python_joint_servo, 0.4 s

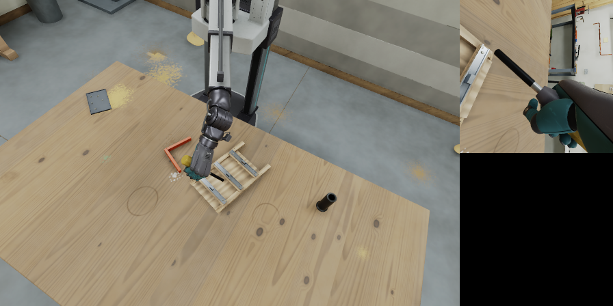R joints -31 84 233 -35 -46 -8, 811 338 155, 37 -52 -77, 76 64 -7, 0, tips 36 65 102, 19 31 74, 6 29 74, -9 26 69, -20 27 69. Torso joints 660. Base. Camera 1121 610 943, -50 -21 -84, -49 87 7
arm.servo_j([-0.534, 1.468, 0.233, -0.608, -0.798, -0.144])
arm.gripper.move(0.000)
arm.move_thumb(0.036, 0.065, 0.102)
arm.move_index(0.019, 0.031, 0.074)
arm.move_middle(0.006, 0.029, 0.074)
arm.move_ring(-0.009, 0.026, 0.069)
arm.move_little(-0.020, 0.027, 0.069)
torso.move(0.660)
base.move(0.000, 0.000, 0.000)

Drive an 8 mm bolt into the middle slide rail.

arm.servo_j([-0.418, 1.487, 0.203, -0.422, -0.898, 0.187])
arm.move_thumb(0.034, 0.068, 0.100)
arm.move_index(0.021, 0.030, 0.066)
arm.move_middle(0.006, 0.029, 0.072)
arm.move_ring(-0.008, 0.029, 0.055)
arm.move_little(-0.017, 0.026, 0.048)
